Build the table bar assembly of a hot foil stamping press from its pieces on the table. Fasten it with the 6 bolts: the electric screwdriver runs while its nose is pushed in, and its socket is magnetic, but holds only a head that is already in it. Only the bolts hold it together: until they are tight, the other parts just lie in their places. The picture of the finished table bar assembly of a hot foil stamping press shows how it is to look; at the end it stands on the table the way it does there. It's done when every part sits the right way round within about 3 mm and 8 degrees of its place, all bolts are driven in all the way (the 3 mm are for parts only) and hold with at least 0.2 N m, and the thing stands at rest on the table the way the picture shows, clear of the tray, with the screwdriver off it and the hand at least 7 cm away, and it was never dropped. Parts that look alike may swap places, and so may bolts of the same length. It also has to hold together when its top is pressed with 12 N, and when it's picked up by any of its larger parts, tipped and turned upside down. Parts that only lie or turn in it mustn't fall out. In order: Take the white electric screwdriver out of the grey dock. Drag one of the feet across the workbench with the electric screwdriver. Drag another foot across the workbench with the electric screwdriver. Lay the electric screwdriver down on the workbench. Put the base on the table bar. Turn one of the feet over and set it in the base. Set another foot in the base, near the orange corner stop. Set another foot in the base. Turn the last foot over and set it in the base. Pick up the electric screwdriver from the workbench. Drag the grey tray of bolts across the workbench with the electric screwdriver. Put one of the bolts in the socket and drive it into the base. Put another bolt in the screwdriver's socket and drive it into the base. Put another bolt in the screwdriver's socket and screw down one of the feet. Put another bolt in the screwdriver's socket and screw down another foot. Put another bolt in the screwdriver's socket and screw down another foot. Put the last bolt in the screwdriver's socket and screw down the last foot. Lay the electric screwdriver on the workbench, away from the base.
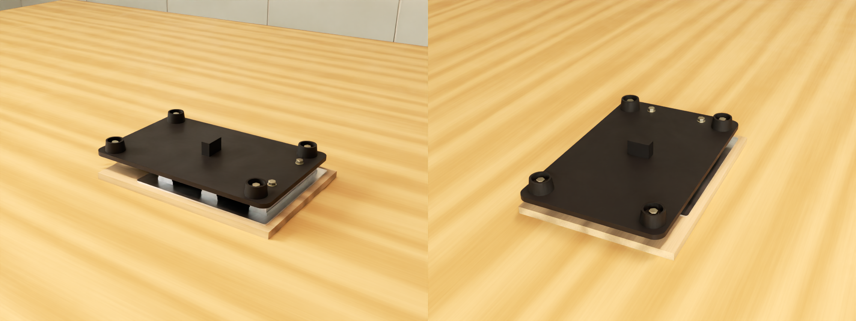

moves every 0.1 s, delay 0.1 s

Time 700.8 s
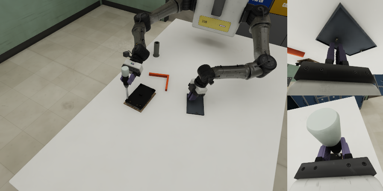C548 R480667430456541420412500548031e502648548 L571708434476597492531500405009e663664454

R499489501500503500500 L500508500
R500493500500502500500
hold
R500497500
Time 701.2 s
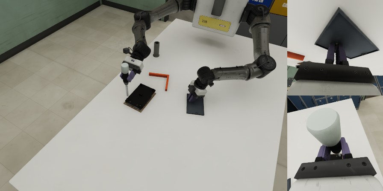C548 R479663430453541422414500551031e502646548 L572710435476597492530500405009e663665455

L499501500500500500497
hold
hold
L499501500500500500508
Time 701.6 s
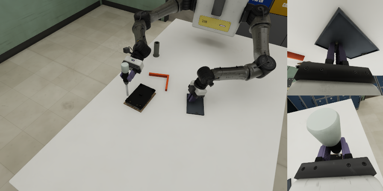C548 R480663430453541422414500551031e502646548 L572710435476597492530500405009e663665455

L499501500500500500497
L500501501
hold
hold
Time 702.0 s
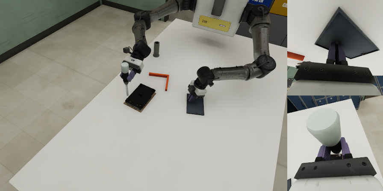C548 R479663430453541422414500551031e502646548 L572710435476597492530500405007e663665455

hold
L500500500
hold
hold
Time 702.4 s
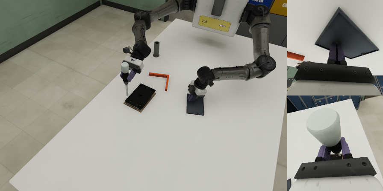C548 R480663430453541422414500551031e502646548 L572710435476597492530500405002e663665455

hold
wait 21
L500499500
L500496499
L501491497
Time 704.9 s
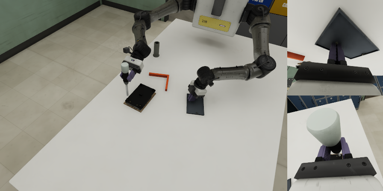C548 R479663430453541422414500551031e502646548 L572709435476597492530500405002e663665454

L504487493
L506490492
L505502493
L502512496
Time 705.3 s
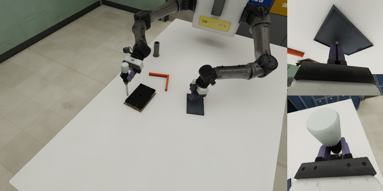C548 R480663430453541422414500551031e502646548 L574706432476597492530500405002e665663454

L501513498
L500508499499500501507
L499503499
L500501500500500500500
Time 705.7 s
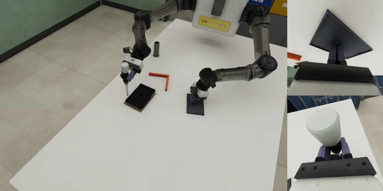C548 R479663430453541422414500551031e502646548 L574710432475597492530500405002e665665454

hold
L500501501501500499500
L500502502501500496500
L500502502502500493500
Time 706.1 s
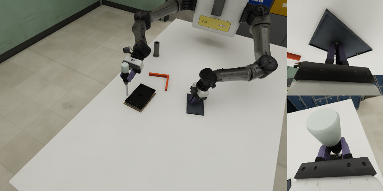C548 R479663430453541422414500551031e502646548 L574710431477597492530500405008e664665454

L500502501504500489500
L500502501505500487500
L500503501503500490500
L500502500501500494500
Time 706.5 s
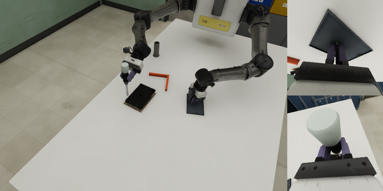C548 R479663430453541422414500551031e502646548 L574711432493600498530500405008e656662455

L501502500501500497500
hold
hold
L501501500500500500497
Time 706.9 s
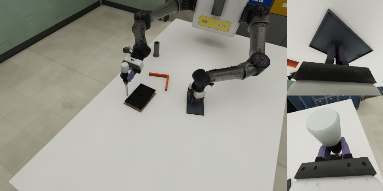C548 R479663430453541422414500551031e502646548 L574711432497600499530500404008e655662456

hold
hold
L500501500500500501508
L500501501500500501497
hold
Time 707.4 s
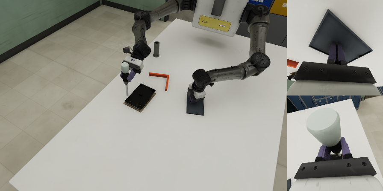C548 R480663430453541422414500551031e502646548 L574711432496600499530500404002e655662456

hold
L500501500500500500497
hold
hold
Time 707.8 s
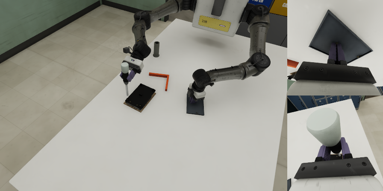C548 R479663430453541422414500551031e502646548 L574711432496600499530500404002e655662456

hold
L499501500500500500508
hold
hold
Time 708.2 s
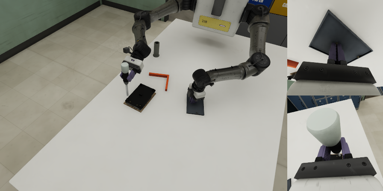C548 R480663430453541422414500551031e502646548 L574711432497600499530500404002e655662456

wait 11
L500499500
L500495501
L500486501501498501500
L500476500503495501500
L499475500507489502500
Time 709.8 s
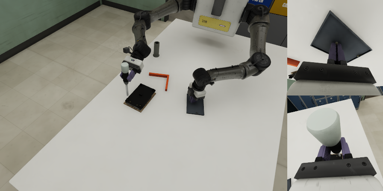C548 R480663430453541422414500551031e502646548 L575707433496600500532501405002e656660455

L498481501513482503500
L498488503517478504500e500499500
L498490503518476504500
R502499500 L498489501518476503500
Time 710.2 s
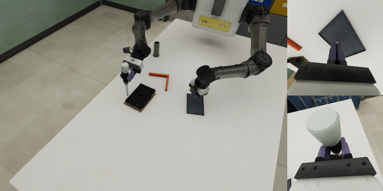C548 R479663430453541422414500551031e502646548 L574699433488597520559524423002e656659455

R506498500 L497490500518476502500
R512495499 L495490500519476502500
R520492499 L494492499519477502500
R530490498 L493494497520477501500
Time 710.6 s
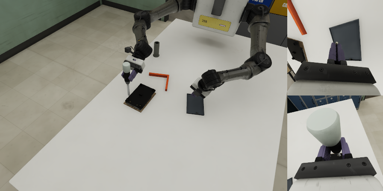C548 R483662430453541422414500551031e503646548 L573695433476589538578541453002e655661456

R539489498 L491495495520477500500
R544489498 L491496494521478500500
R544488498e507495490 L490497494521479500500
R544489498 L490497493522479499500
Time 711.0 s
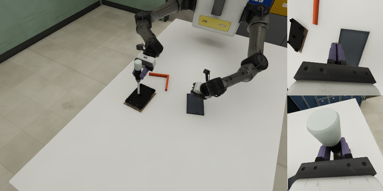C548 R502657429453541422414500551031e505645545 L569693431459573555587549500002e651663457

R544490498 L490495493522479499500
R544491498 L490495493522480499500
R544490498e513494484 L491495492523481499500
R545490498 L490496492524482498500
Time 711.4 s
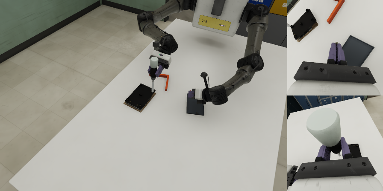C548 R519653428453541422414500551031e510644538 L565691428445557561583541537002e647665459

R544491498 L490496492524482498500
R544490498e519494482 L490495494524482499500
R545490498 L491496494525483499500e500506503
R542490498e520493482 L490497497523486499500
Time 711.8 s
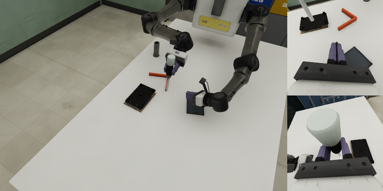C548 R538649427453541422414500551031e517642531 L561689426430535562570519569002e644665461

R534494498 L488498503519489500500
R524491499 L486496507512493501500
R515498499 L488500507506496500500
R508498499 L491500505
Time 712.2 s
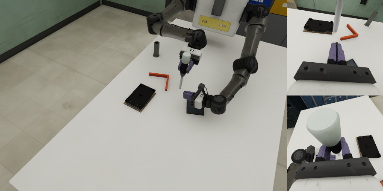C548 R552646427453541422414500551031e523640526 L556689427421521558560501580002e645671463

hold
hold
L500499500
hold
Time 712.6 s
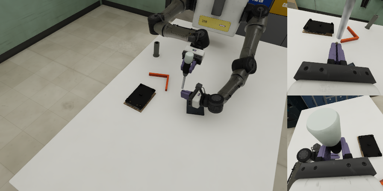C548 R553646427453541422414500551031e524640526 L555689428421521558559500581002e645671463

L500500500
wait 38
R500500499
R500503499
R501505499
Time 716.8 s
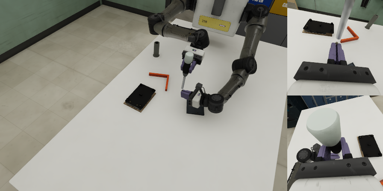C548 R553646426453541422414500551031e524641525 L555689428421521558559500581002e645671463

R501506500
R501505500
R500503500
R500501499
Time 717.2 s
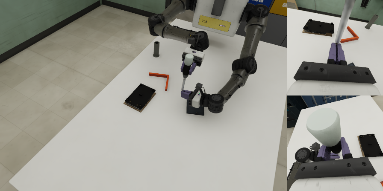C548 R553649426453541422414500551031e524642525 L555689428421521558559500581002e645671463

R500501500
R500501500
hold
R500501500
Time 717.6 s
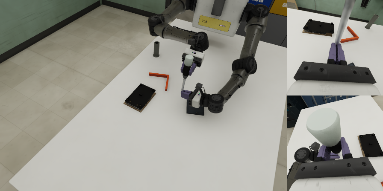C548 R553650426453541422414500551031e524643525 L555689428421521558559500581002e645671463

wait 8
R500500500
R500501500
R500502501
R500503501
R500504501e500498500
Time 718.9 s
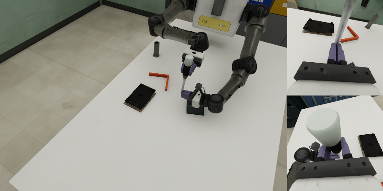C548 R553650427453540421414500551031e524643526 L555689428421522558559500581002e645671463

Le499499500
R500503500 L500497499501500502500
R500504500 L499498499504500506500
L499496500506500509500
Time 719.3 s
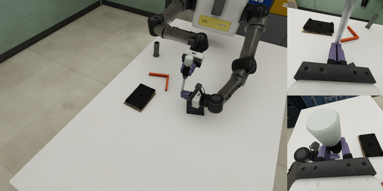C548 R553651427453540421414500551031e524643526 L555689428421520558559500581003e644671463

L499497500506500509500
L499497500506500508500
L499498500506500508500
R500502500501501500500 L499498499505500507500
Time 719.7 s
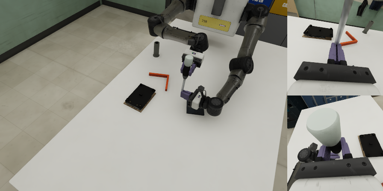C548 R553651427453540421414500551031e524643526 L554689428420505559559500580003e640671465

L499498499
hold
hold
R500502500
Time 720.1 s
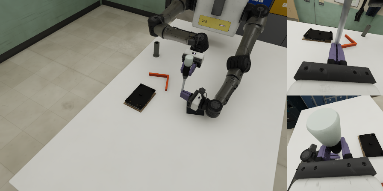C548 R553651427452540421415500552031e524643526 L554689428420500559559501580002e637670466

R499500500 L500499500
R499498499
hold
hold
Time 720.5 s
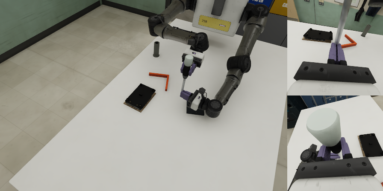C548 R553650426453541422415500552031e524643525 L554688429420499559559500580002e638670466

hold
hold
hold
R500500500
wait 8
L500500499500500500515
L500500499500500500508
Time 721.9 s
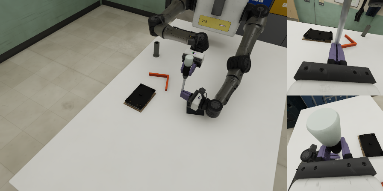C548 R553650426453540422415500552031e524643525 L554689428420499559559500580002e637670466

hold
hold
hold
hold
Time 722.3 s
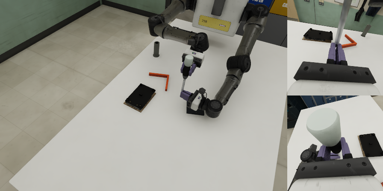C548 R553650426453541422415500552031e524643525 L554689428420500559559500580010e637670466

R500497500 L501499498
R500494499 L505500496
R497491501 L508501494497500496500
R491490505 L508503494493500490500
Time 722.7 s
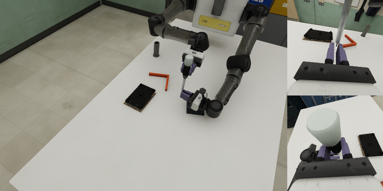C548 R553649426452541422415500552031e524642525 L555689427420500559559500580010e639669465

R482496511e483497513 L508504494489500484500
R472507516 L507505494485500480500e523497488
R464516519e471509525 L507505493483500477500
R461519521 L507507493483500476500
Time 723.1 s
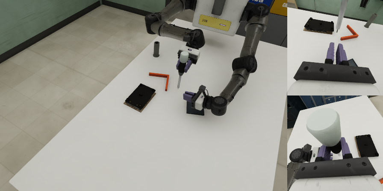C548 R544650432453541422415500552031e515644533 L559691425424531557560501580010e647669460

R462515521 L508503492482501476500
R461517520e475508530 L508504491482502476500
R463516519 L508504491482503476500
R465516519 L508504491482505477500
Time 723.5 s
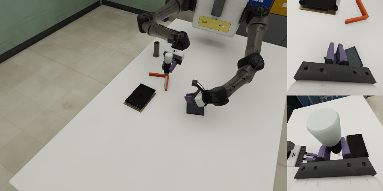C548 R526658442453541422415500552031e504647546 L563693421446573542562500579010e647659457

R471516517 L509504491481507478500
R480515512 L509502491480509479500
R490513507e494504510 L509502490480510480500
R496512502 L508502490481512481500
